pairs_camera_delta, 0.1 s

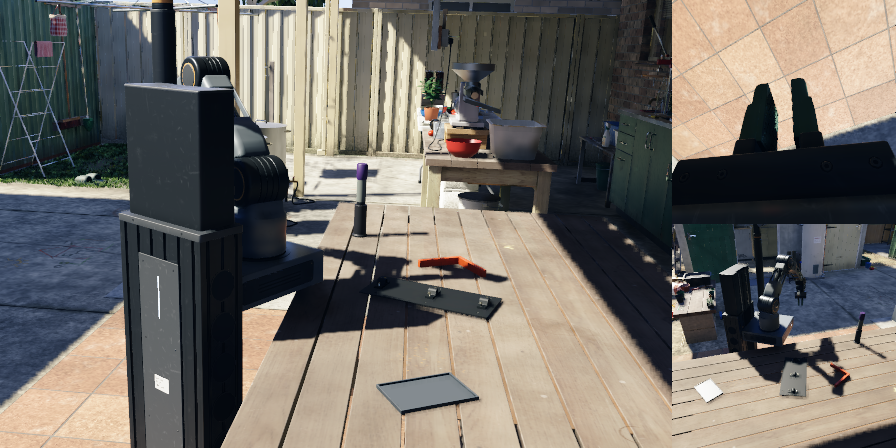R -452 -29 1950, 22 96 16, -38 24 -89, 16. Base. Camera 571, 3 -97 -25

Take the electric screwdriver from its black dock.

position x=+29 y=-34 z=+3 rotation rx=+1.1 ry=+3.7 rz=+2.3 grip=+40 | base forward=+0 left=+0 turn_left=+0.0
